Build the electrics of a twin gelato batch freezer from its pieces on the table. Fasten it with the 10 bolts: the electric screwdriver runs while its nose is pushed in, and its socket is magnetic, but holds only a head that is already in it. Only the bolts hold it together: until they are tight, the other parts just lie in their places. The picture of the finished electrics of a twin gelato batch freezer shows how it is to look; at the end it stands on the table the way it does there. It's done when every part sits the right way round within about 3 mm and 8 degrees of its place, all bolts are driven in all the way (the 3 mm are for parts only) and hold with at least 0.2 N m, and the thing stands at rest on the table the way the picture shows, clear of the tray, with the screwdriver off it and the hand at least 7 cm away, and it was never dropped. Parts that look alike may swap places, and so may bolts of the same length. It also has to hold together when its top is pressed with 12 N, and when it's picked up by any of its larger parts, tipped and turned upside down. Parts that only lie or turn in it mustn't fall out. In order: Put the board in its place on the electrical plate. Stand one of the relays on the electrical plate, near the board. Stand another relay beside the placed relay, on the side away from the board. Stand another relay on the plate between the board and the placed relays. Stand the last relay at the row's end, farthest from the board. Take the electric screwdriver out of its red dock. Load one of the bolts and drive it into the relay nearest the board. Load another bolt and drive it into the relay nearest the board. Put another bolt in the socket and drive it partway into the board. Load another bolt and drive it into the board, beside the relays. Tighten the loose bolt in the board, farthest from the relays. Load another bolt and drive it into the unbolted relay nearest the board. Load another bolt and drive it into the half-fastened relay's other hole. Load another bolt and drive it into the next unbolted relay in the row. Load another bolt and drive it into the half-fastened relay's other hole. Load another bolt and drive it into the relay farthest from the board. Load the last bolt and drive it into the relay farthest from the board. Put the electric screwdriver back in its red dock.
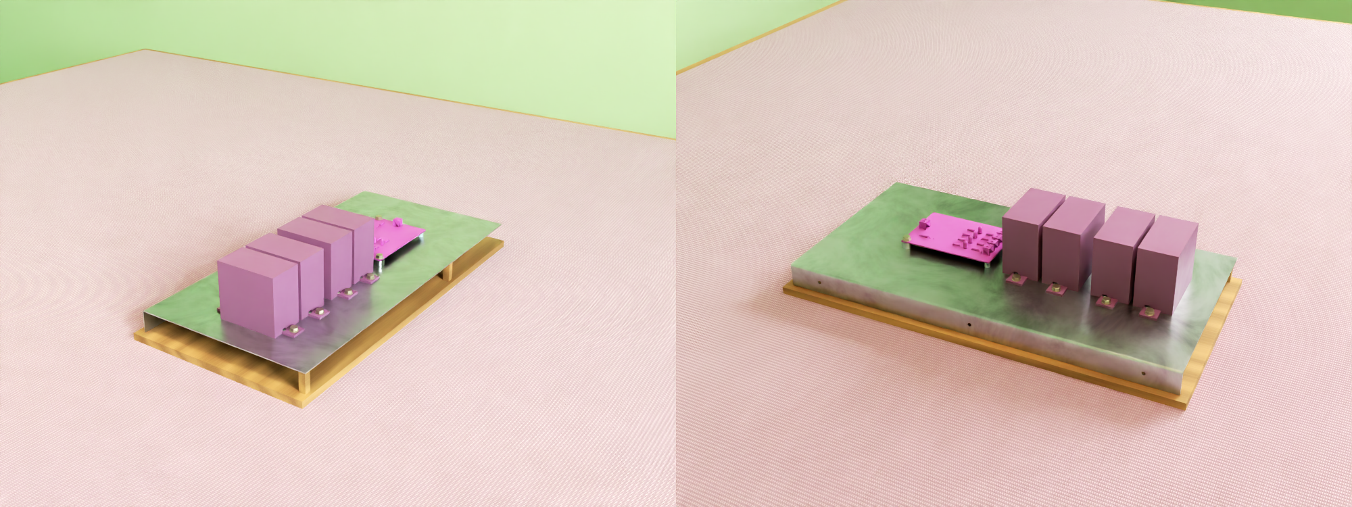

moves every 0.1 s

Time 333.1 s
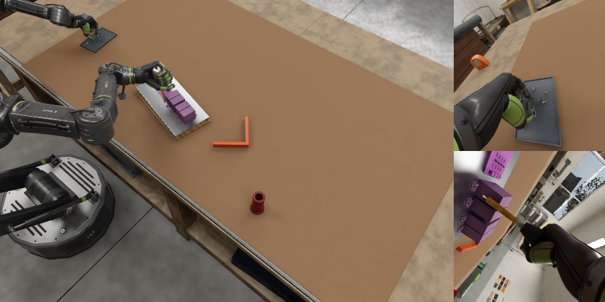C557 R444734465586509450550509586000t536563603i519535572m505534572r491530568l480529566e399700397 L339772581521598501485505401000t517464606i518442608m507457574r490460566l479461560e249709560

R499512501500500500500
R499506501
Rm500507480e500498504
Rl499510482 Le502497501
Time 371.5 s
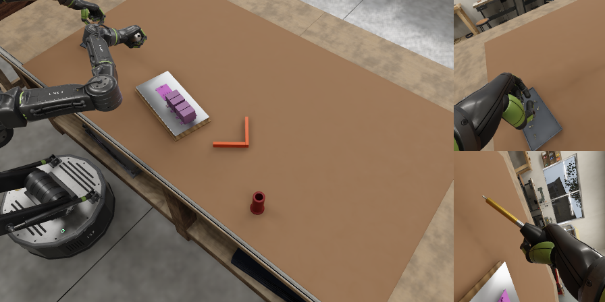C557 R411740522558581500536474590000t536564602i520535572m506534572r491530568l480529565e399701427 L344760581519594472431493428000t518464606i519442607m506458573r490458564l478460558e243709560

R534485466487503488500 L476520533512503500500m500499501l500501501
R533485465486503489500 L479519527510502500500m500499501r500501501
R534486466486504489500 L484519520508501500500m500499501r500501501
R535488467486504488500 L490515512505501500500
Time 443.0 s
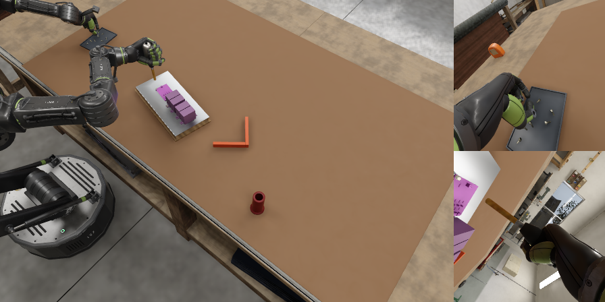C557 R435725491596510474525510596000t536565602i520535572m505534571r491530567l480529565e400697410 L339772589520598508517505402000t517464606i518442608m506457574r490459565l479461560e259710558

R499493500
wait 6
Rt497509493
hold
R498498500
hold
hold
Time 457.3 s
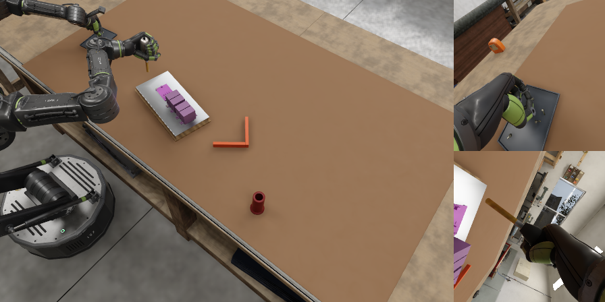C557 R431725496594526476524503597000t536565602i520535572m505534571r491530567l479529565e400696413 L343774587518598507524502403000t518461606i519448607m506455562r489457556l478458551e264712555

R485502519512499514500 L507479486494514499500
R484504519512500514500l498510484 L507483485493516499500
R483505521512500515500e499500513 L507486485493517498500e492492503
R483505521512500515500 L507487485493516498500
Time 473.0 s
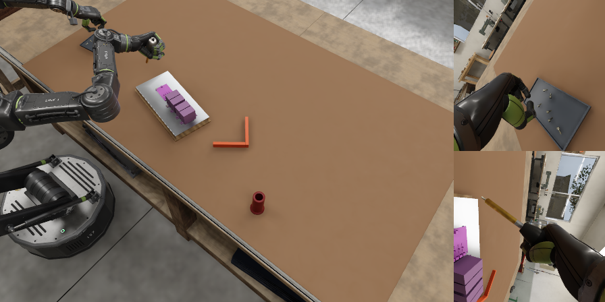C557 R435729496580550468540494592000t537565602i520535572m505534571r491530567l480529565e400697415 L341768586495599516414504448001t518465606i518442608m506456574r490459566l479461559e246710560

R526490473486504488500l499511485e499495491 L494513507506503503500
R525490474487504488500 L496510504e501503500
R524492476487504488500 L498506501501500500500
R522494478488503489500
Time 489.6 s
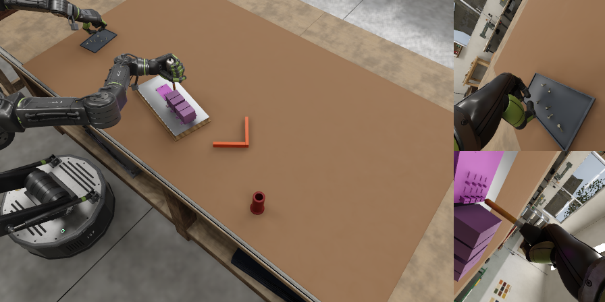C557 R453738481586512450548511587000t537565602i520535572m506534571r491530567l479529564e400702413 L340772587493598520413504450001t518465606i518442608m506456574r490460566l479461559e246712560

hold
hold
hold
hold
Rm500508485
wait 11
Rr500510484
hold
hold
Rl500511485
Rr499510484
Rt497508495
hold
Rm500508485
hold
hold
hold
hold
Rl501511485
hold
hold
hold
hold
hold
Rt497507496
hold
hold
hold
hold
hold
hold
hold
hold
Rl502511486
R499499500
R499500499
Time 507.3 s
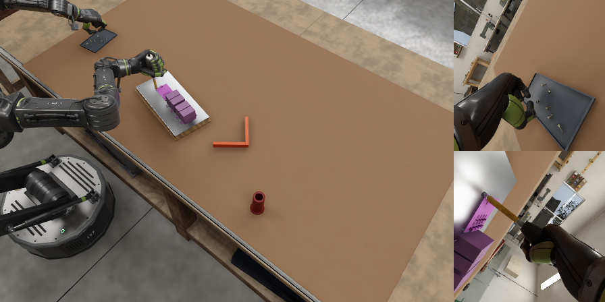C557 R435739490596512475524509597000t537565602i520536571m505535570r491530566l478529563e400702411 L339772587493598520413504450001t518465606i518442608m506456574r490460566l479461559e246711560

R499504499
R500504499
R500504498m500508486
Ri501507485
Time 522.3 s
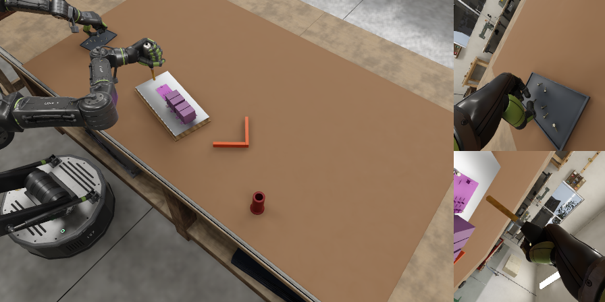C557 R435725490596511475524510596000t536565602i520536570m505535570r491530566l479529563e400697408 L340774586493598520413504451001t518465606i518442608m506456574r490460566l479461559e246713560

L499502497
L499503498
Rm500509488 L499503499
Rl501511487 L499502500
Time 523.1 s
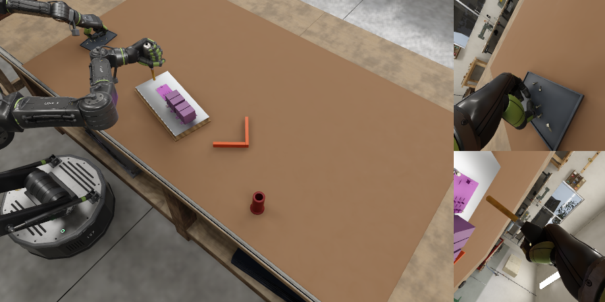C557 R435725490596511475524510596000t536565602i520536570m506535570r491530566l478529563e400697408 L340777585493598520413504452001t518465606i519442608m506456574r490460566l479461559e246714560

L499503499
L499499500
hold
Li500499501
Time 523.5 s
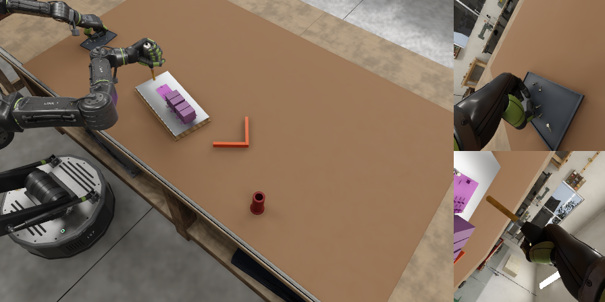C557 R435725490596511475524510596000t536565602i520536570m506535570r491530566l478529563e400697408 L340777585493598520413504452000t518465606i519442608m506456574r490460566l479461559e246714560

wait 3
Rt497505498l501511487 L499499499i499499500
L499499500
L500499501
Rr499510487 L501501501
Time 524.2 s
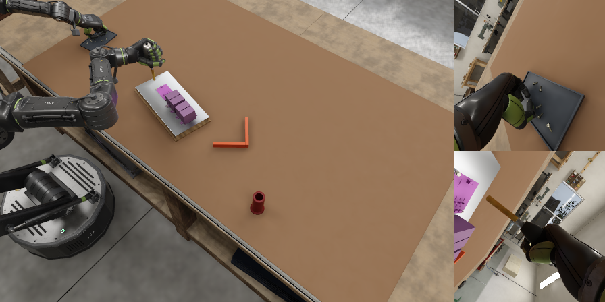C557 R435725490596511475524510596000t536565602i520536570m506535570r491530566l478529563e400697408 L340777585493598520413504452001t518465606i518441608m506456574r490460566l479461559e247714560

L501503500
L500503500
hold
Li500500501
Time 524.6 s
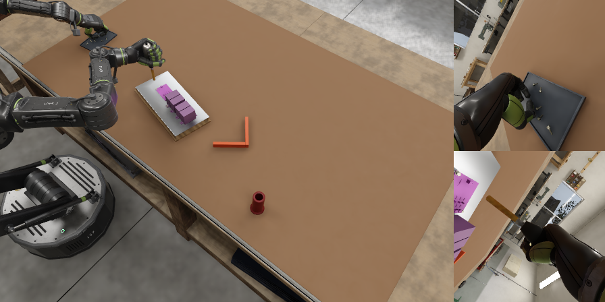C557 R435725490596511475524510596000t536565602i520536570m506535570r491531566l478529563e400697408 L340777586493598520413504452000t518464606i518442607m506456574r490460566l479461559e247715559

Lt500497499i500503499m500500497r500500498l500500498
Lt501496499r500500497l501500497
L499502499500500500500i500503499m500500497r500500497
Rt498505497 Li500502500m500500497r500500497l501499497
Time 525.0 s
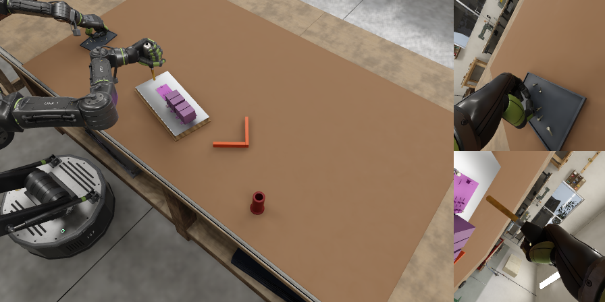C557 R435725490596511475524510596000t536565602i520536570m506535570r491531566l478529563e400697408 L341778586494598520413504452000t518461605i519444606m507456571r490460563l479461557e247715559

Lt500499500m500500497r500500497
Lt500499500i500502500m500500497r500500497l500500498
Lt500498500m500500497r500500497l500500498
Rt497505496m499508488 Li500502500m500500497l500500498
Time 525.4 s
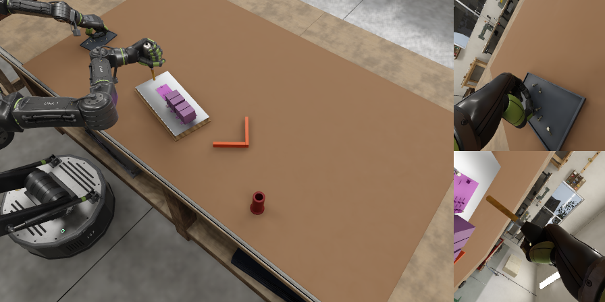C557 R435725490596511475524510596000t537565602i520536570m506535570r491531566l478529563e400697408 L341778586494598520413504452000t518460605i519446606m507456568r490460560l479460554e247715559

Lm500500497r500499498l500499498
L498502500t500498499m500500497r500499498
Li500503500m500499498l500499499
Rt498504498 Lm500499498r500499499l500499499
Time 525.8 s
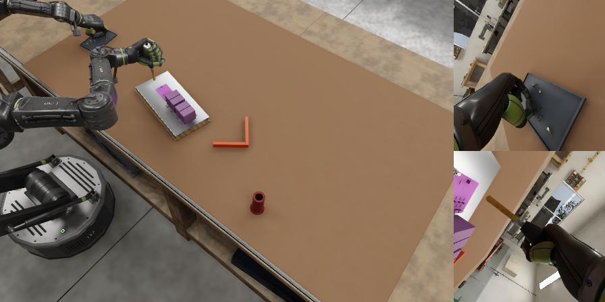C557 R435725490596511475524510596000t536566601i520536570m505535570r491531566l478529563e400697408 L341777586494598520413505452000t518460605i519446606m507456564r490459557l479459552e247715559

Lt500497499
Lr499499499
Rt498503498 Lr499499499
Lr500499499
hold
Rr498510487
Rt498503499
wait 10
Rl501511487
hold
hold
hold
hold
Rm500508488
hold
Rt497504498
hold
Rr499510487
hold
hold
hold
hold
hold
hold
Li500503499
hold
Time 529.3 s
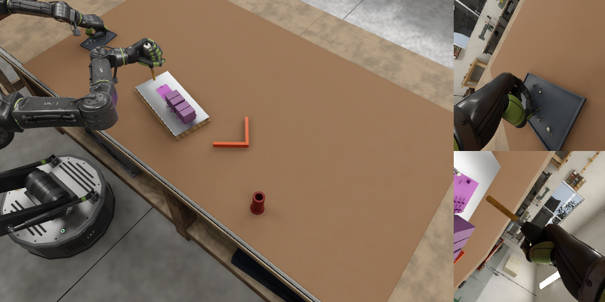C557 R435725490596511475524510596000t536565602i520536570m506535570r491531566l479529563e400697408 L341777586494598520413505452000t518460605i519446606m507455563r490457556l478458551e247715559

Rt498504498 L497502500
L497500500t500496498i501504498
L497498500
L497496501
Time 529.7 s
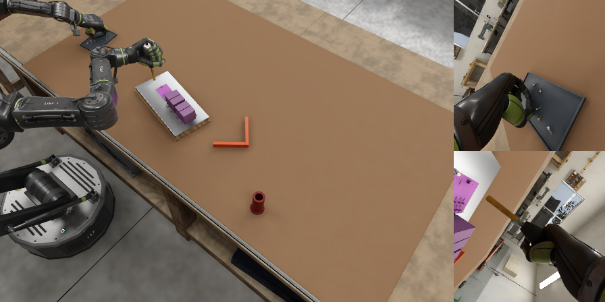C557 R435725490596511475524510596000t536565602i520536570m506535570r491531566l479529563e400697408 L340777586493598520413504452000t518460605i519446607m507455563r490457556l478458551e247715560

L498494501500501500500
L499492501500502500500
L501493501500505500500
L502494502500509500500
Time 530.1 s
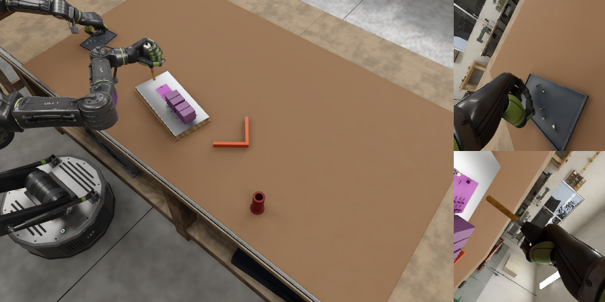C557 R435725490596511475524510596000t536565602i520536570m506535570r491531566l479529563e400697408 L341775586494598520410504457000t518460605i519446607m507455563r490457556l478458551e247713560

Rr498510487 L503496503500513500500
L504498504500516499500
L504499505500517499500
L504499505500516500500
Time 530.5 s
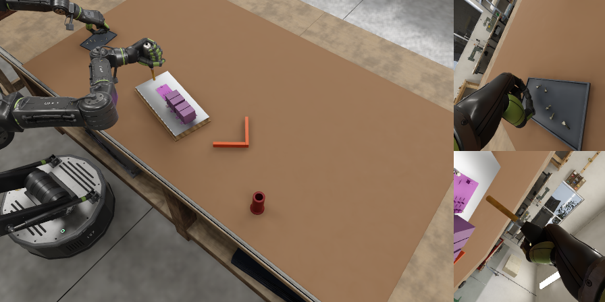C557 R435725490596511475524510596000t536565602i520536570m506535570r491531566l479529563e400697408 L343774588499598521402504479000t518460605i519446607m507455563r490457556l478458551e246713560

Rm499508488 L503500504500513500500
L502502502500510499500
L500504500
Rt498505498 L500504499500502500500
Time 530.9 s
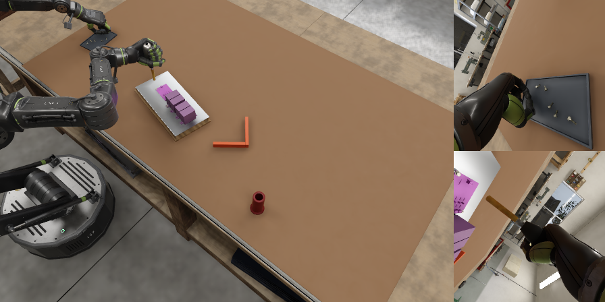C557 R435725490596511475524510596000t536565602i520536570m505535570r491531566l479529563e400697408 L344776589502598521401504490000t518460605i519446607m507455563r490457556l478458551e247715560

L499503500
L499501500
Le501497500
hold
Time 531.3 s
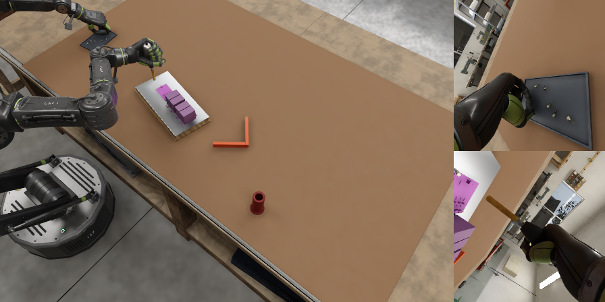C557 R435725490596511475524510596000t536565603i520536570m505535570r491531566l479529563e400697408 L344777589502598521401504491000t518460605i519446607m507455563r490457556l478458551e248715559

L499499499
hold
hold
Rt498505496 Lt500498499i500502499
Lt500499500i500501500
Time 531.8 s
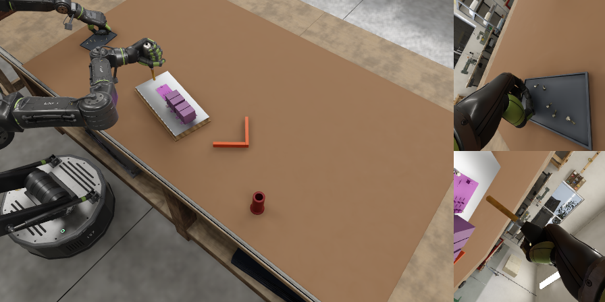C557 R435725490596511475524510596000t537565602i520536570m505535570r491531566l479529563e400697408 L344777589502598521401504491000t518460605i519446607m507455563r490457556l478458551e248714559

Lt500502500i500498500
L499498500
L499497500m500500501r500500501
L499496500t500502501i500498501m500501505r500503503l500500503
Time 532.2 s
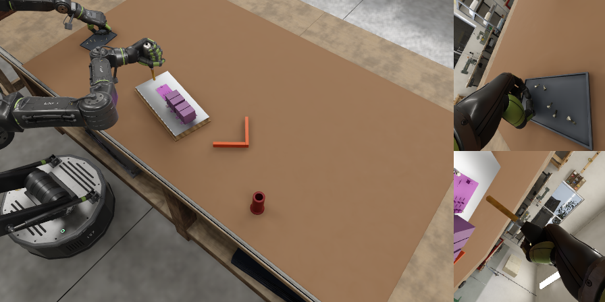C557 R435725490596511475524510596000t536566601i520536570m505535570r491531566l479529563e400697408 L344776589502598521401504491000t518462605i519445607m507455563r490458556l478458551e248714559

L499495500t500504501i499496501m500502507r500502506l500501503
Rt497504498 L499492500t500504501i499496501m500501507r500501504l501502506
Rr499510487 L499491500t500505500i499496500m500500506r500500503
L499493500r500500502l500500503
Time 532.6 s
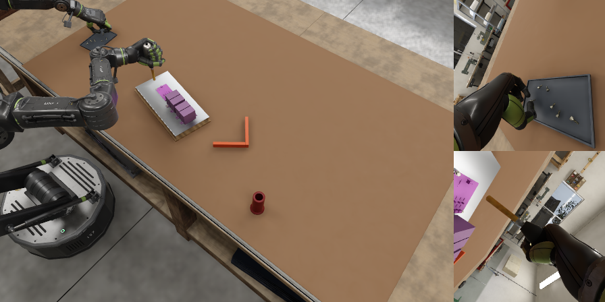C557 R435725490596511475524510596000t536566601i520536570m505535570r491531566l479529563e400697408 L344774590502598521401504491004t518467606i518440608m507457572r490460562l479460557e248713560

L499494499r500500502l500500502
L499492499i500499500m499500502r500500502
L499492499r500500502
L499495499r500500502l500501501
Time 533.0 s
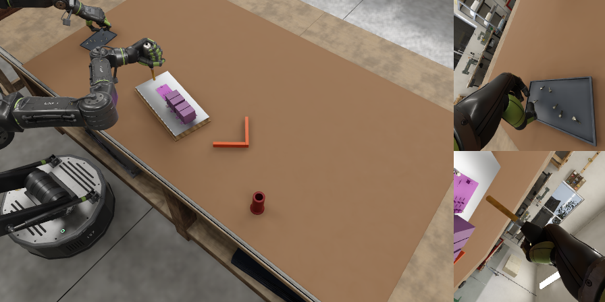C557 R435725490596511475524510596000t536566601i520536570m505535570r491531566l479529563e400697408 L344771589502598521401504491005t518468606i518438608m506457574r490460565l479460559e247712560

Rt498503499
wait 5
Rm500508488
hold
L498499500500498499500
L498499500500496498500
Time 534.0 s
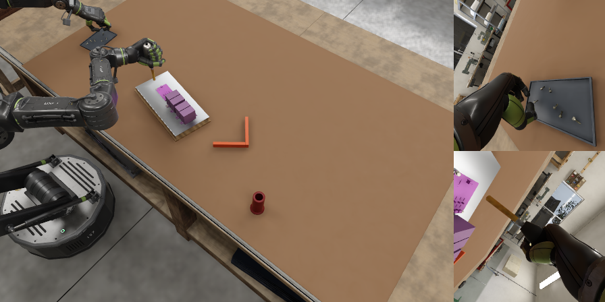C557 R435725490596511475524510596000t536565602i520536570m506535570r491531566l479529563e400697408 L344771589502598521401504490006t518468606i518438608m506457574r490460566l479461560e247712560

L498499499499492497500
Rt498504498r498510487 L497499499498488496500
L496499499498485495500
L496499499498483495500t500498500i500502500
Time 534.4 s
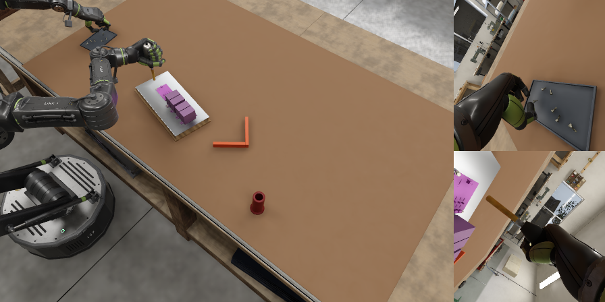C557 R435725490596511475524510596000t536565602i520536570m506535570r491531566l479529563e400697408 L344772589504598519404509473006t518468606i518438608m506457574r490460566l479461560e245712560

L497499498497482494500
L497499498497482494500t500495498i500505498m500500498r500500498l500499498
L496499499497482495500t501491496i502509496m500500497r500500497l501500497e499504499
Rt497504497 L496499499497482495500t501489495i502510495m500500497r500500497l501499497
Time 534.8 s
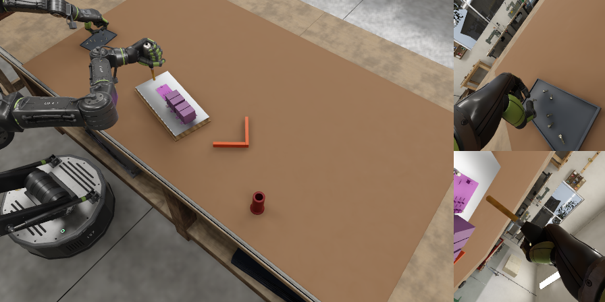C557 R435725490596511475524510596000t536565602i520536570m506535570r491531566l479529563e400697408 L343772588507598517414515452000t518464605i518442607m506457573r490460564l478461558e243715560

L497499498497482495500m500500497r500500497l501499497
Ri502507484 L497501497496481495500t499505502i499495503m500500499r500500499l500500499
L497499498496481495500t499505503i499495503m500500502r500500502l500501503
L496500498496482495500t499505503
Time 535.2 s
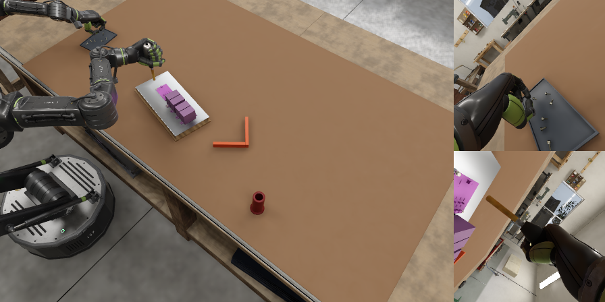C557 R435725490596511475524510596000t536565601i520536570m506535570r491531566l479529563e400697408 L342772588511599514434517427000t518462604i519443607m506457571r490460562l479461557e244718559

L497499498497482495500m500500502l500500502e507504499
L497500498496482496500m500500502r500500502l500500501
L497499499496482496500l500500501
L496499499496482496500r500500502
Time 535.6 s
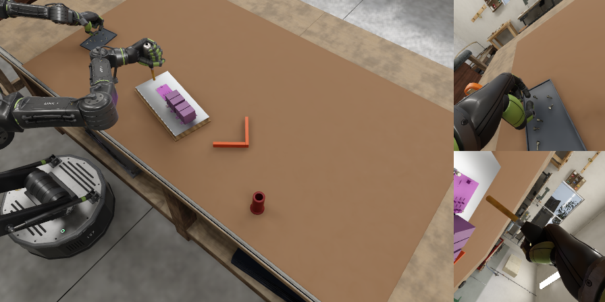C557 R435725490596511475524510596000t536565601i520536570m506535570r491530566l479529563e400697408 L341772587514598511458516411000t517464606i519441608m506457574r490460565l479461559e246720559

Ri501507485 L496500498496482496500
L496499498495482496500
Rt498504499 L497499499495482497500
L497499499495482497500e512501497
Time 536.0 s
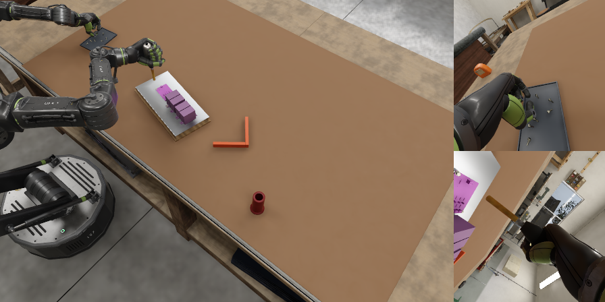C557 R435725490596511475524510596000t536565601i520536570m506535570r491531566l479529563e400697408 L340772587517598509481512403000t517464606i519441608m506457574r490460566l479461560e250723557

L497499498495483497500
Rm499509488 L497499499496485497500
L497500499497488498500
L497499499498492498500
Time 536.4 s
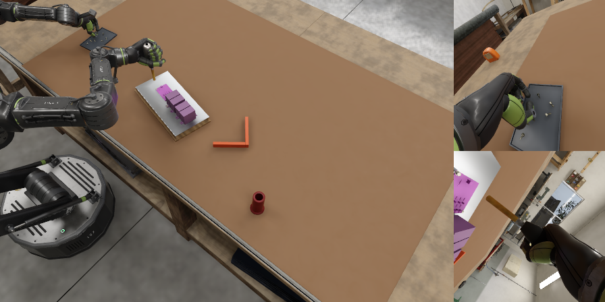C557 R435725490596511475524510596000t536565603i520536570m505535570r491531566l479529563e400697408 L339773586519598507505506400000t517464606i519441608m506457574r490460566l479461560e254723556

Rt498505497 L498498499499496499500
hold
Rr499510487 L499499500
hold
Rl500511487
hold
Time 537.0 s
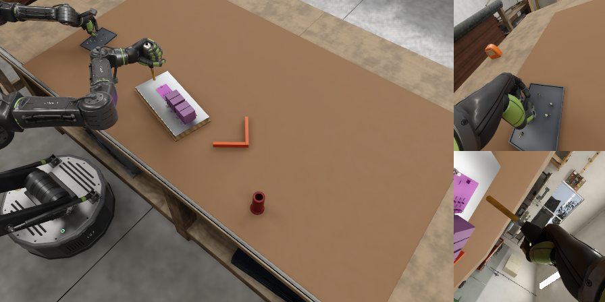C557 R435725490596511475524510596000t537565602i520536570m505535570r491531566l479529563e400697408 L339772586520598506511504401000t517464606i519441608m506457574r490460566l479461560e254724556

hold
Rt498505497
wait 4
Rt497505496
hold
hold
hold
Rt498504498
Rr498510487
Rl501511487
hold
Rt498504498
hold
hold
Rt498504498
hold
hold
hold
Rt497504498m500508488
hold
hold
L499499500
L501501500
Rt498503499 L502502500500502500500
L503504500500503500500
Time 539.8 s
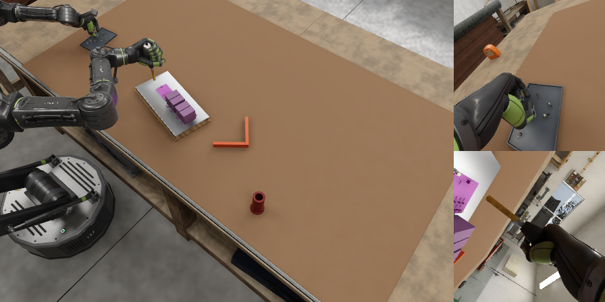C557 R435725490596511475524510596000t536565602i520536570m506535570r491530566l479529563e400697408 L340773586520598506509504400000t517464606i519441608m506457574r490460566l479461560e255724556

Rr499510487 L502505501500503499500
L503505501500503499500
L501504501500502500500
Rt498504498 L500504500
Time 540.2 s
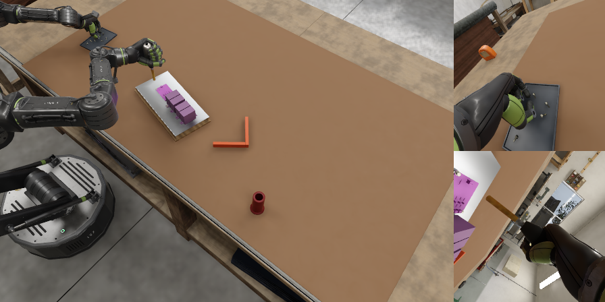C557 R435725490596511475524510596000t536565602i520536570m506535570r491531566l479529563e400697408 L341776586520598505505504400000t517464606i519441608m506457574r490460566l479461560e255725556

L499503500
L500502500
hold
L500499501
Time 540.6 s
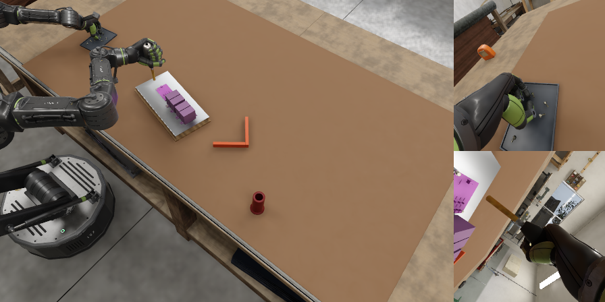C557 R435725490596511475524510596000t536565602i520536570m506535570r491531566l479529563e400697408 L341777587520598505505504400000t517464606i519441608m506457574r490460566l479461560e256726555

Rt498504497 L502499502
L503498502
L504498502
L504499501
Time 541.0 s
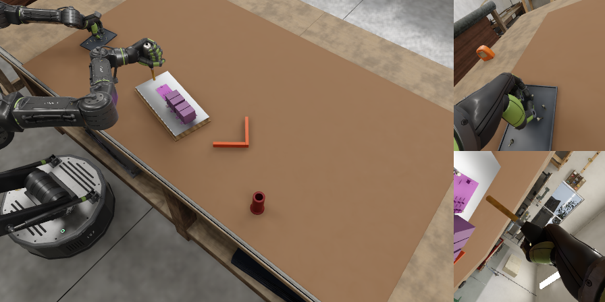C557 R435725490596511475524510596000t536565601i520536570m506535570r491531566l479529563e400697408 L343777588520598505505504400000t517464606i519441608m506457574r490460566l479461560e257726555

L504499500
Rr498510487 L503499500
L503499500
L503499499
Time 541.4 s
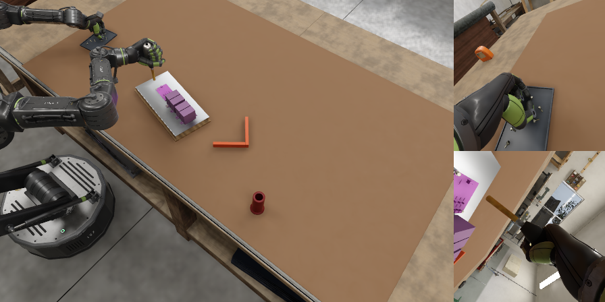C557 R435725490596511475524510596000t536565601i520536570m506535570r491531566l479529563e400697408 L345777588520598505505504400000t517464606i519441608m506457574r490460566l479461560e259726554

L503499498
Rt497504498 L502499498
Rm499508488 L500499498
L499498498
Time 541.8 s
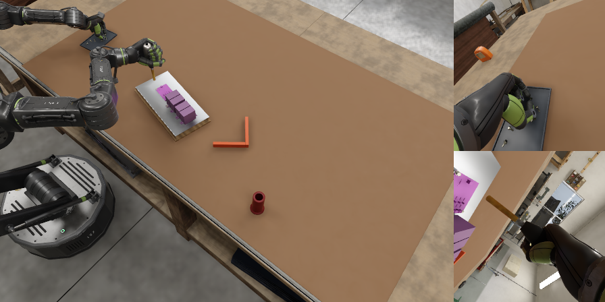C557 R435725490596511475524510596000t536565601i520536570m505535570r491531566l479529563e400697408 L346777587520598505505504400000t517464606i519441608m506457574r490460566l479461560e261726554

L499497498
L499496499
L497494499e499495502
L495492499
